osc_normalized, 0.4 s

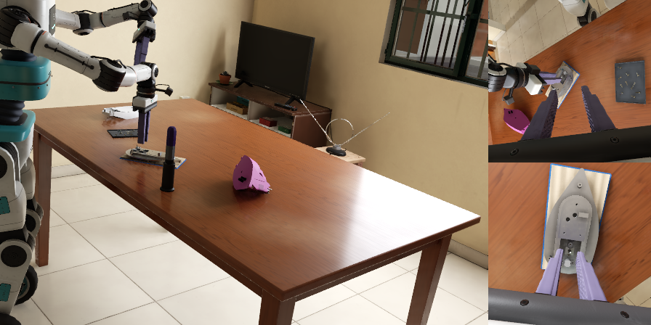R 471 3 71, -1 0 -100, -40 -92 0, 24. L 454 240 306, -12 -59 -80, -32 79 -53, 43. Base. Camera 335 -2084 726, 24 92 -32, 97 -21 12

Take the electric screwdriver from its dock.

[0.025, -0.160, 0.090, -0.067, -0.020, 0.410, 0.53, -0.070, 0.038, -0.182, 0.039, -0.227, -0.298, 0.40, 0.000, 0.000, 0.000]
